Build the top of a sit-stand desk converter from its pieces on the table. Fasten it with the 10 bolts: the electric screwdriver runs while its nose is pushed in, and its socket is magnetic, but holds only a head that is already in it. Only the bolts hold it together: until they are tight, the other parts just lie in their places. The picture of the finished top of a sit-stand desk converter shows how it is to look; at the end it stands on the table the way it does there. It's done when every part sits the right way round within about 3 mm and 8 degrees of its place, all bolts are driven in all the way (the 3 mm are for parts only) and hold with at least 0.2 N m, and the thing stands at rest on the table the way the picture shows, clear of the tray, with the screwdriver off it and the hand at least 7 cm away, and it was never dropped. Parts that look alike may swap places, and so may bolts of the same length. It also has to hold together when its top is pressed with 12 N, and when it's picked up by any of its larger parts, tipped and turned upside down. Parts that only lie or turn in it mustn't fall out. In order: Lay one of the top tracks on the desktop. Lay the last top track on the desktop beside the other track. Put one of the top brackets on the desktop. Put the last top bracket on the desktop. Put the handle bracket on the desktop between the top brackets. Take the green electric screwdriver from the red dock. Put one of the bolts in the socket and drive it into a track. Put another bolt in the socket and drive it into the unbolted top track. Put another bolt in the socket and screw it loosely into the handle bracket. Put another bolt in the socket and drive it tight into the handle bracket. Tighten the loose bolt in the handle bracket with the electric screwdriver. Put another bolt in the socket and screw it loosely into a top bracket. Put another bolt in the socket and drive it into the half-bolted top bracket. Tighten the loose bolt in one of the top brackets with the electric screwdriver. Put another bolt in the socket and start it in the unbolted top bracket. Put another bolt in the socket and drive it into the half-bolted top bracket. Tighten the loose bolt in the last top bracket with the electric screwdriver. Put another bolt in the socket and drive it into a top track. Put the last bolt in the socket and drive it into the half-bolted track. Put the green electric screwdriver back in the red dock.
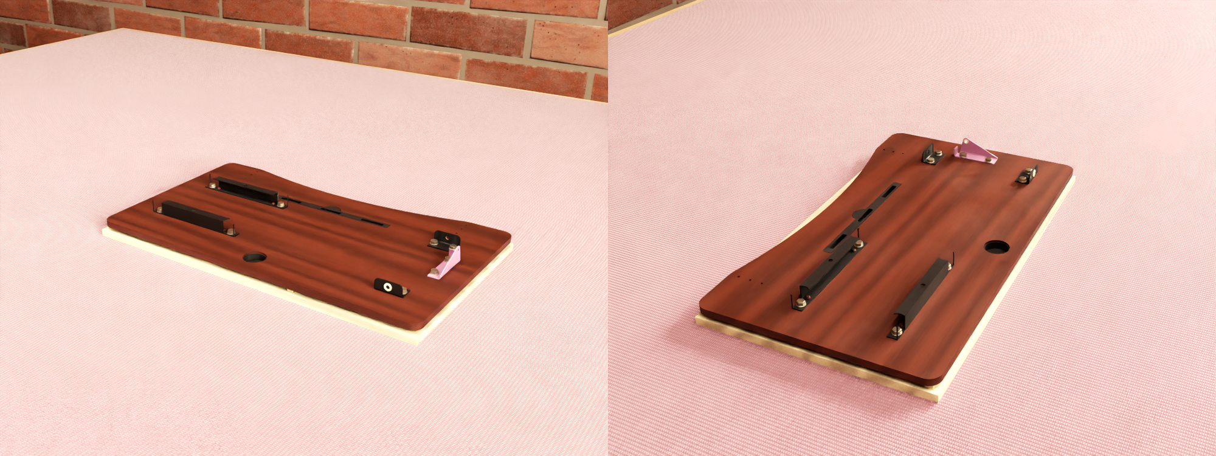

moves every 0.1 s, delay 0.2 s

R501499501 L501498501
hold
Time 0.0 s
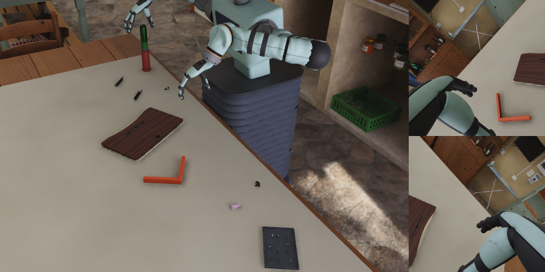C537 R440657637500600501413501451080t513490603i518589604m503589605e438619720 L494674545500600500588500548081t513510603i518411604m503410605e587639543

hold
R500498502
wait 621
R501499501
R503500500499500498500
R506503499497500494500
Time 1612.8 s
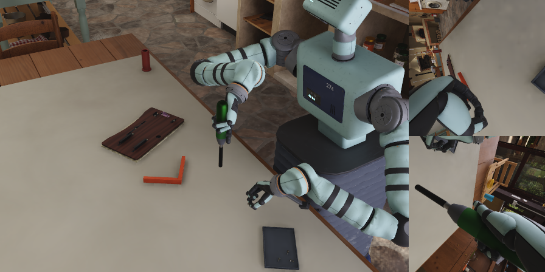C537 R504669486413547484527518405000t557579566i517529570m504521557e501670572 L535728469433569472524485404000t514467590i516456592m505464559e632707430

R503498499 L496497508499499507500
R503499498 L496497508499498507500
R503499498 L496497508499498507500
R503498499 L497497509500499507500
R503498499 L497497509500499507500
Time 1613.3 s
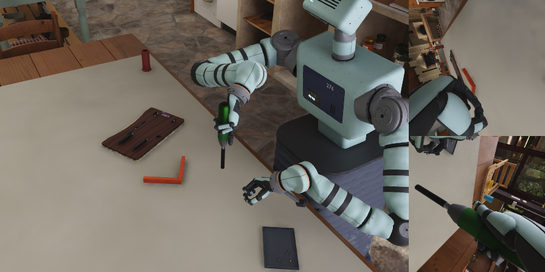C537 R506670484414548484528518406000t557579566i517529570m504521557e502670570 L532727474426560469529486405000t514467590i516456592m505464559e633713436

R503498499 L496497509499499506500
R502498499 L496498509499499507500
R502498499 L496498509499498507500
R503498499 L496497509499498507500
R503498499 L496497509500499507500
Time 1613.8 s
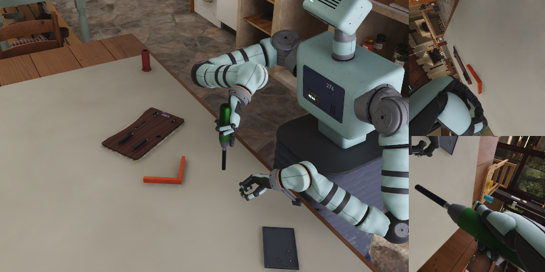C537 R506670483414548484528518406000t557579566i517529570m504521557e502670569 L530726478420550467532489406000t514467590i516457592m505464559e634719442

R502498499 L495497509500499508500
L495497509499499508500
R502498500 L495496509499499508500
R502498500 L496496509500499508500
R502498500 L496497509500499508500
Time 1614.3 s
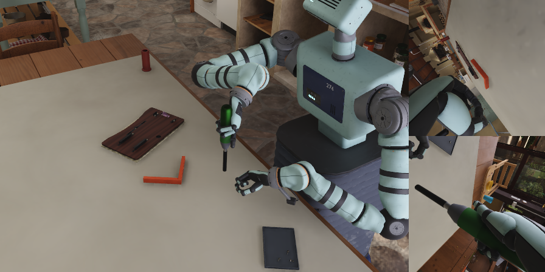C537 R507670482414548484528518406000t557579566i517529570m504521557e503670568 L526725482415538464536493407000t514467590i516457592m505464559e635724450

R502498500 L496497509499499508500
R502498500 L496496509499499508500
R502498500 L495495509500499508500
L494495509500499508500
R502498501 L493494509499499508500
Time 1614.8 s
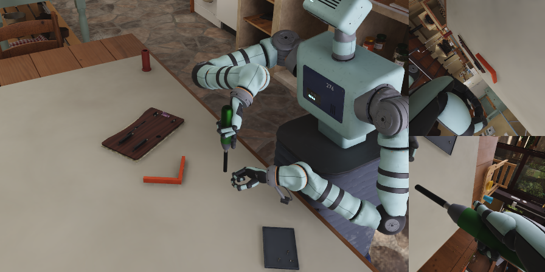C537 R507670481414548484528518406000t557579566i517529570m504521557e503670567 L523723486411524462539498408000t514467590i516457592m505464559e636728458

R502498501 L492494508499500508500
L492494506500500508500
R502498500500500500500 L491493505500500506500
L491493503500500505500
R501498501 L493494502
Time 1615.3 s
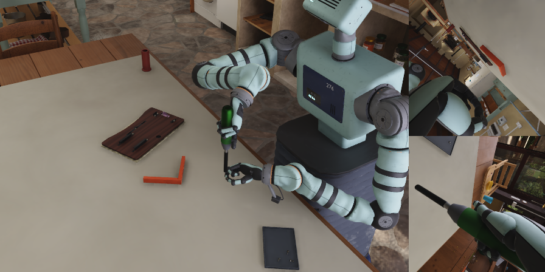C537 R507670481414548484528518406000t557579566i517529570m504521557e503670567 L518720490409511461540504408000t514467590i516457592m505464559e635731465

L495494501500499502500
L496495500
hold
hold
hold
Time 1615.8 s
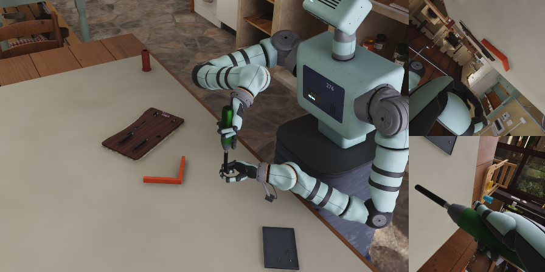C537 R507670481414548484528518406000t557579566i517529570m504521557e503670567 L515718490408507460540506409000t514467590i516457592m505464559e631731467

hold
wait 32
R501498503
R500499505
R499501507
R499502509500501500500
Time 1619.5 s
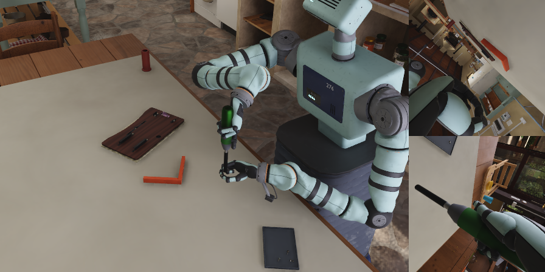C537 R507670481414547484528518406000t557579566i517529570m504521557e503670567 L515718490408507460540506409000t514467590i516457592m505464559e631731467

R498503510
R498504509500501499500
R499504509
R499503508
R499502505
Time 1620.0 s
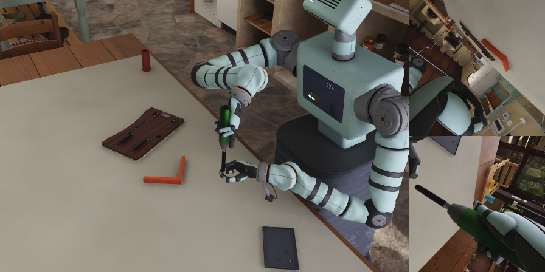C537 R506673486413548484527518405000t557579566i517529570m504521557e502672571 L515718490408507460540505409000t514467590i516457592m505464559e631731467

R500501503501501500500
hold
hold
R502498501
hold
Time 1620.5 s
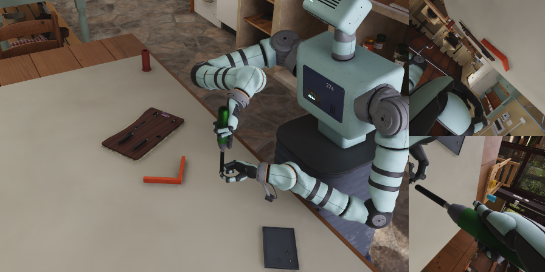C537 R505675488413547486526518405000t557579566i517529570m504521557e502673573 L515718490408507460540505409000t514467590i516457592m505464559e631731467

hold
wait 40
R501500501499502500500
R501503501499503500500
R501504501500503499500
R500503501500504499500
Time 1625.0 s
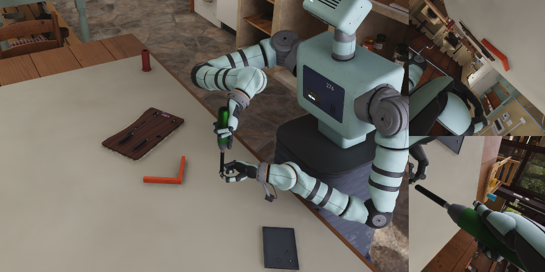C537 R505676488413547487524518405000t557579566i517529570m504521557e502674573 L515718490408507460540505409000t514467590i516457592m505464559e631731467

R501502501500503500500
R501502501500502500500
R501501501
R501500501
R502499501
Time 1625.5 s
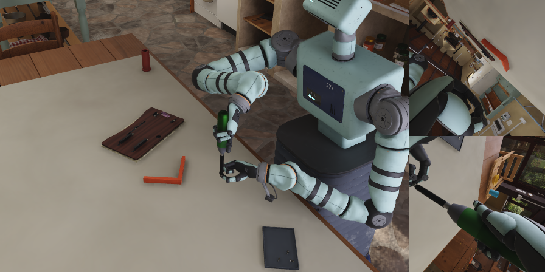C537 R505678488412547491519518403000t557579566i517529570m504521557e503676572 L515718490408507460540505409000t514467590i516457592m505464559e631731467

R502499501
L501498500
R502498501
hold
R502498501
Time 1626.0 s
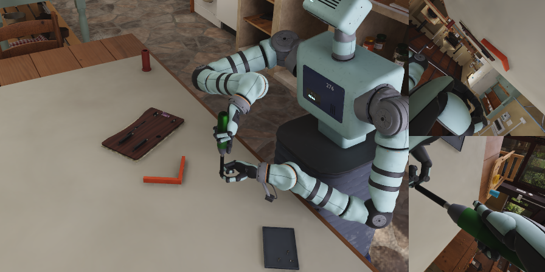C537 R505679488412547491519518403000t557579566i517529570m504521557e503676572 L515718490408507460540505409000t514467590i516457592m505464559e631731467

R502498501
R502498501500499500500
R502498500500497500500 Lt500499499
R502498499500495499500
R502498499500493499500 Lt500499500
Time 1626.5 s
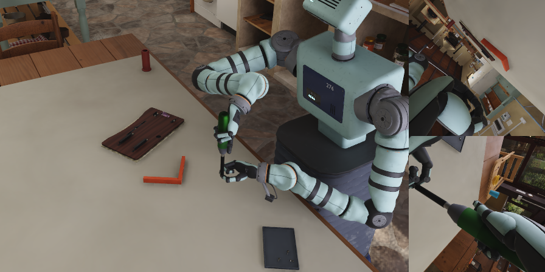C537 R505679488412547490520518404000t557579566i517529570m504521557e503676572 L515718490408507460540505409000t514467590i516457592m505464559e631731467

R502499499500493500500 Li500501499
R501499499500493500500
R501499499500493499500
R502498499500493499500 Li500501500
R502498499500493500500
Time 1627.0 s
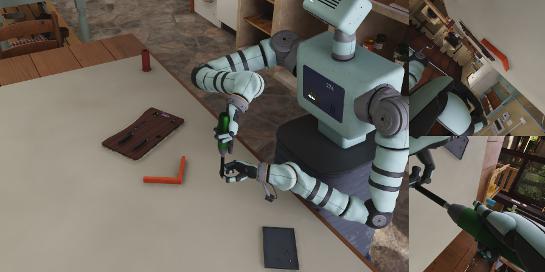C537 R506680487414547479532518407000t557579566i517529570m504521556e502676576 L515718490408507460540505409000t515466590i516457591m505464559e631731466

R502498499500494500500
R501498500500495499500
R501499500500495499500
R502499500
R502498500500498500500 Lt500498499
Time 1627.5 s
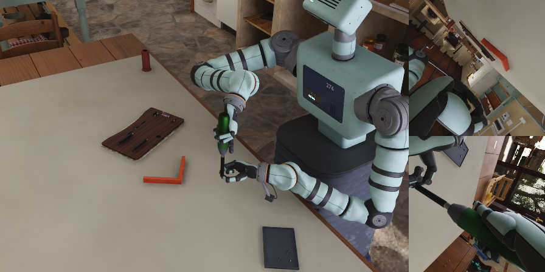C537 R506680486418548470543518411000t557579566i517529570m504521556e501676580 L515718490408507460540505409000t514467591i516457591m505464559e631731467

R502498500
hold
hold
R501498501
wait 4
R501496501
R501495501
